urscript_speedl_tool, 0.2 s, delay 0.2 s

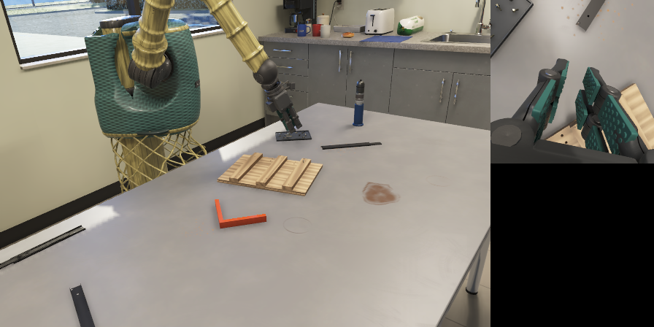R 147 493 1383, 41 90 13, 35 -3 -94, 22. Base. Camera 1374, -3 42 91, 100 6 0

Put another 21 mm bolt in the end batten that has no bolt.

speedl(in_tool([0.025, -0.085, 0.011, 0.36, -0.47, -1.15]), a=5)
rq_move(194)
set_base([0.000, 0.000, 0.00])
